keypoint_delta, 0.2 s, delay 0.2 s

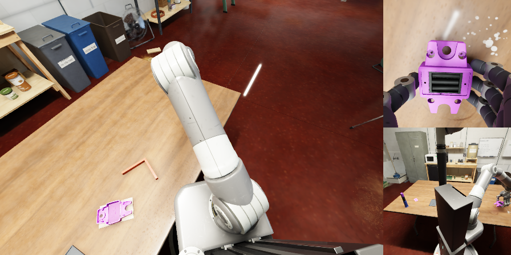R -34 701 694, 0 100 1, 100 0 -10, 79, tips 0 -54 176, 30 46 178, 0 48 178, -30 45 178. Base. Camera 779, 0 82 57, 100 0 0

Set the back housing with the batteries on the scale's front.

R465477449516500483488499510t500508499i500497499m500494499r500497499 B500500500
